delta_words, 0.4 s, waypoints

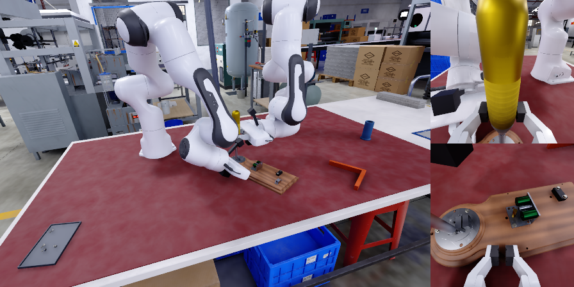R 74 488 761, 70 57 42, 51 0 -86, 8. L 70 376 840, -96 -1 -27, -27 0 96, 33. Camera 519, -2 44 90, 100 6 0

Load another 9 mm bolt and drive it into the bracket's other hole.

R left 43 up 17 near 25 tipaway 1 cw 2 tipleft 4 open 1 L left 1 up 9 tipaway 0 close 33
